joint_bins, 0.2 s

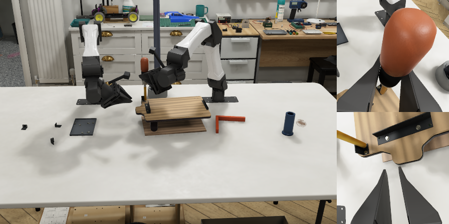R joints 6 14 104 78 49 90, 321 -126 130, -29 63 -72, 95 10 -29, 17. L joints 39 20 91 65 27 95, 242 -67 209, -54 -72 -45, -80 60 1, 29. Camera 1876 -40 835, -90 5 -44, 5 100 0

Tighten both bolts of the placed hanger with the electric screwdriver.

128 128 128 128 128 128 58 128 129 128 128 128 128 66
